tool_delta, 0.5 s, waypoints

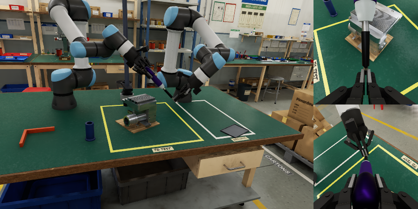R -21 244 1065, 74 67 -8, -33 25 -91, 34. L 133 362 1049, -64 77 7, 11 0 99, 3. Camera 544, 2 36 93, 100 -7 0

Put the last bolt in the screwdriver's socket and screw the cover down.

R500500511500500500467 L500500500500500500497
